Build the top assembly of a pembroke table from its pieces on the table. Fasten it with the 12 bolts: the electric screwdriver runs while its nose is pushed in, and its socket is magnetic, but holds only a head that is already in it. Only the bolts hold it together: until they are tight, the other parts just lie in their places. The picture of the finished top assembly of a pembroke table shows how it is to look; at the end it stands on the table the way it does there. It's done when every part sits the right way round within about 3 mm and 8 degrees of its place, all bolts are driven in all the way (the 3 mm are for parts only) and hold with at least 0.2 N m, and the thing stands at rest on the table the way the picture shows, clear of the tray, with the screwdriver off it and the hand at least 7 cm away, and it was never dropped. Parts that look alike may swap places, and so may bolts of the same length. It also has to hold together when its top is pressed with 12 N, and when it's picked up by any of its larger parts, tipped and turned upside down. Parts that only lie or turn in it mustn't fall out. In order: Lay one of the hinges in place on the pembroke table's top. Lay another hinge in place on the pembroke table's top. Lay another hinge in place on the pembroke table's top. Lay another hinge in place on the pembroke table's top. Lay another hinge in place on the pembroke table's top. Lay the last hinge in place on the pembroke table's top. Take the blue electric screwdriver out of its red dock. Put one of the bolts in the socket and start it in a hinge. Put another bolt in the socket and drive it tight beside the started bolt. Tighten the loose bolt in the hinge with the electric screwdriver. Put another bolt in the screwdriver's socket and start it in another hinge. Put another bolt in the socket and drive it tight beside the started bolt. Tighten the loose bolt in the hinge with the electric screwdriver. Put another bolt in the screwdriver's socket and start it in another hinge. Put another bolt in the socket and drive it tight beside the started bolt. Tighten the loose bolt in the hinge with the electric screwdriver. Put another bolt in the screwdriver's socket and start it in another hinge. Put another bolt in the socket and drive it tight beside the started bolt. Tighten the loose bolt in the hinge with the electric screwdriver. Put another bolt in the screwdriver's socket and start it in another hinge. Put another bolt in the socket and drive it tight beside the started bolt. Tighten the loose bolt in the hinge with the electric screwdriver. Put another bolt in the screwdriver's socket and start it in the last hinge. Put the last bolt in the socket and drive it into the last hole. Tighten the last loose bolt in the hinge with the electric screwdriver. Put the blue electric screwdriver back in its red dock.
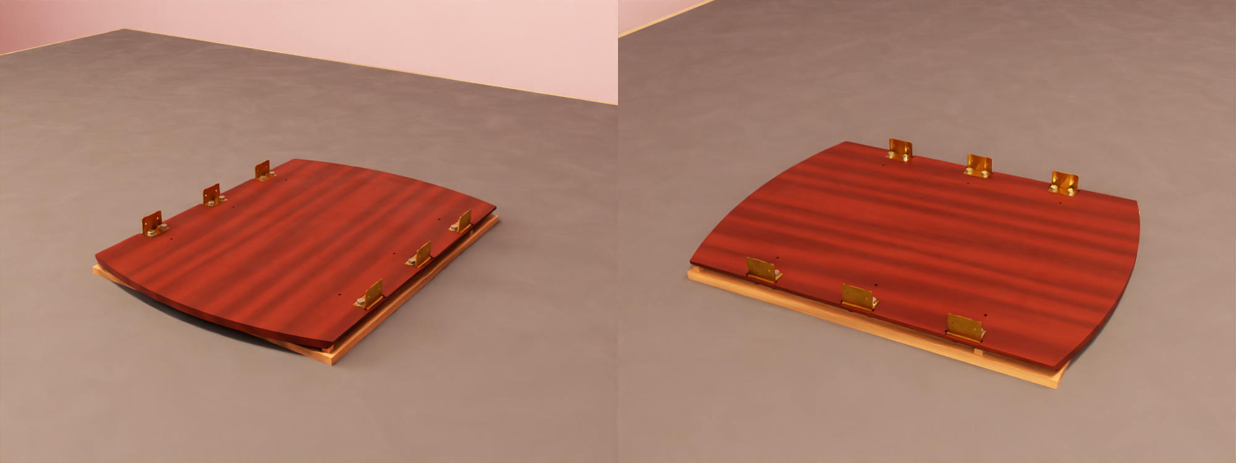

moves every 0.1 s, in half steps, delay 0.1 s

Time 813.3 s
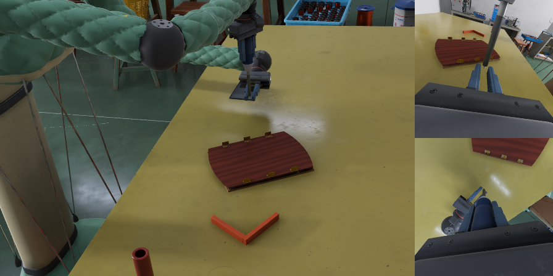C533 R521663622502600498424501435035e461600511 L520701622473521406404498527016e417676720

hold
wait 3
R497494497 L498496499502500499504
R495492489 L501494504
R492492477 L506492507501502498514
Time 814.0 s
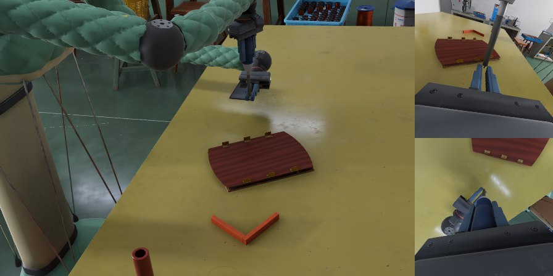C533 R521663621502600498424501435035e461600511 L520701622473522406404498527009e417676720

R490492455 L516482504503506497500
R489494437e485510454 L530470496505510496511
R486496413 L547456483509514493500
R482500399 L558446471512518490506
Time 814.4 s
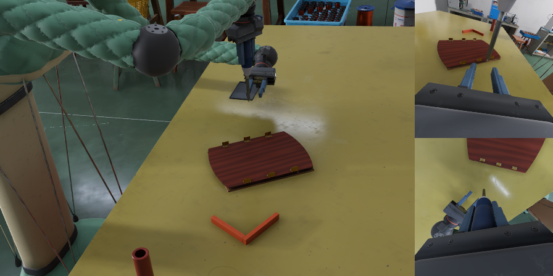C533 R519662611503600499424501435035e459600502 L525697622469525408405499532034e422674719

R483502393498500501500 L566440463514522490500
R481504393 L569444458516526489500
R482506391498500499500 L576446454515528487500
R482508391 L578452453516528489500
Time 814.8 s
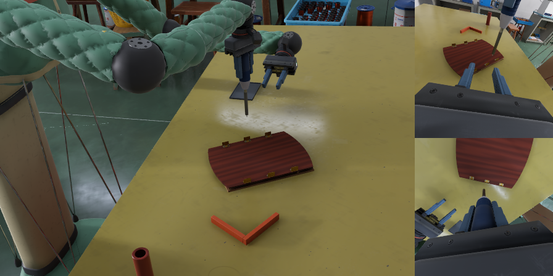C533 R516664588503600498424500435035e452600484 L540686614456536418412502548040e444665710

R482510391 L580458451516530489500
R482510391498500501500 L581464448516530489500
R483512395 L573474455514526490500
R483514393 L562478462512524490500
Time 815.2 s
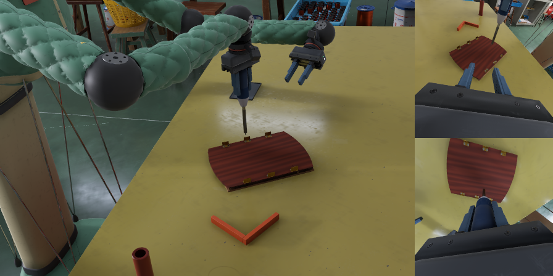C533 R513667565503600497424500434035e442599466 L558679604442547433425502566040e468651691

R481518395 L543486474509518493500
R481520395498500499500 L528490482507512494500
R483524409 L510496493
R487526423
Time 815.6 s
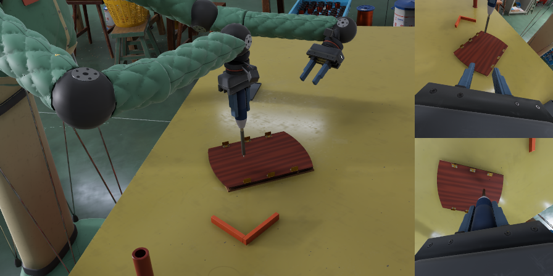C533 R510672543504600496425500434035e430599451 L567677599437553443433501574040e481638675

R493530444
R496528462
R497524480
R496514493
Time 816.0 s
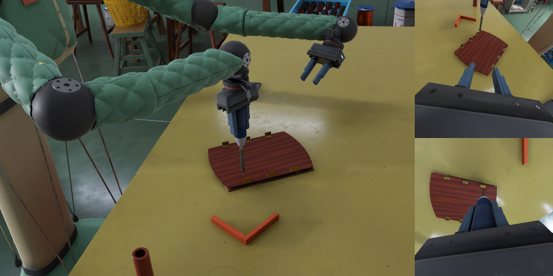C533 R509679532504600496424500435035e422601444 L567677599437554443433501574040e481637674

R498504501
hold
hold
hold
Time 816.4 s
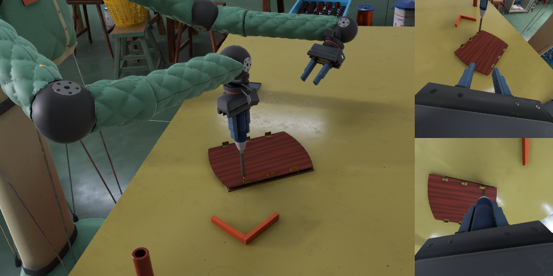C533 R509681532504600496424500434035e422602444 L567677599437554443433501574040e481637674

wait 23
R498496499
R497500497
R498504494
R498504494
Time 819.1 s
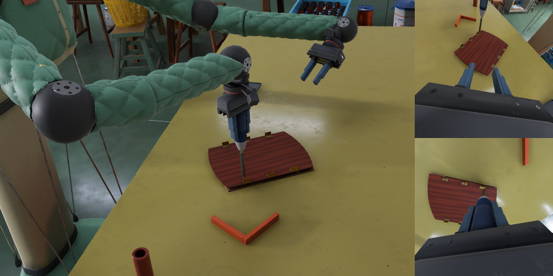C533 R509682531504600496424500434035e422602444 L567677599437554443433501574040e481637674

R499502496
R498500499
R498498501
R498498501
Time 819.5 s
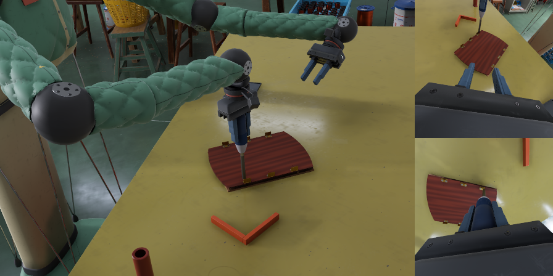C533 R509683531504600496424500434035e421603443 L567677599437554443433501574040e481637674

R498500501
R498500499
R498498499
R498498499
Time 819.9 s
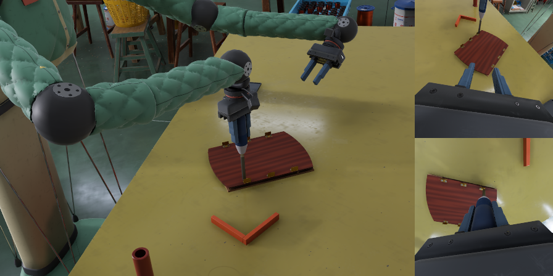C533 R509684531504600496424500434035e421604444 L567677599437554443433501574040e481637674

R498498501
R496498501
R496498501
R498500499
